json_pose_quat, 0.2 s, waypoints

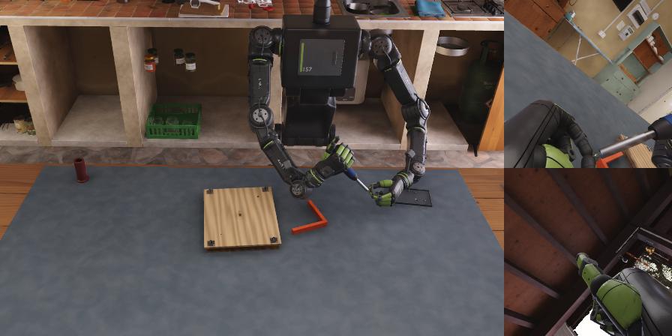R 446 58 291, -70 54 47, 71 44 55, 0, tips 65 95 80, 22 43 68, 5 42 71, -11 40 72, -29 44 70. L 474 157 92, 5 -99 -13, -100 -6 1, 0, tips 18 -39 106, 19 -52 108, 7 -44 70, -10 -41 63, -22 -39 56. Base. Camera 1916 -252 1201, -82 0 -57, 0 100 1
{"right": {"position": [0.446, 0.058, 0.291], "rotation": [0.675, 0.005, -0.517, -0.527], "gripper": 0.000, "thumb": [0.065, 0.095, 0.080], "index": [0.022, 0.043, 0.068], "middle": [0.005, 0.042, 0.071], "ring": [-0.011, 0.040, 0.072], "little": [-0.029, 0.044, 0.070]}, "left": {"position": [0.474, 0.157, 0.092], "rotation": [0.456, 0.548, -0.514, 0.477], "gripper": 0.000, "thumb": [0.018, -0.039, 0.106], "index": [0.019, -0.052, 0.108], "middle": [0.007, -0.044, 0.070], "ring": [-0.010, -0.041, 0.063], "little": [-0.022, -0.039, 0.056]}, "base": [0.000, 0.000, 0.000]}

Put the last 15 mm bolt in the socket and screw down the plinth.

{"right": {"position": [0.446, 0.058, 0.292], "rotation": [0.676, 0.003, -0.516, -0.525], "thumb": [0.064, 0.095, 0.079], "index": [0.022, 0.044, 0.065], "middle": [0.005, 0.043, 0.068], "ring": [-0.011, 0.040, 0.067], "little": [-0.029, 0.044, 0.069]}, "left": {"position": [0.474, 0.156, 0.094], "rotation": [0.451, 0.552, -0.516, 0.475], "thumb": [0.017, -0.041, 0.105], "index": [0.019, -0.050, 0.107], "little": [-0.021, -0.039, 0.057]}, "base": [0.000, 0.001, 0.000]}
